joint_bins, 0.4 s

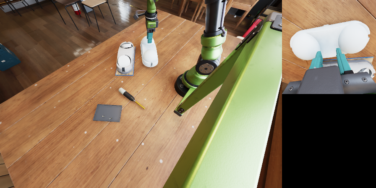R joints -11 22 -28 104 -7 67 95, 394 -85 129, -1 -1 -100, -71 71 0, 38. Camera 21 451 527, 30 -36 -88, -77 -64 0

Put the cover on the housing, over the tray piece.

131 134 130 131 136 119 128 104
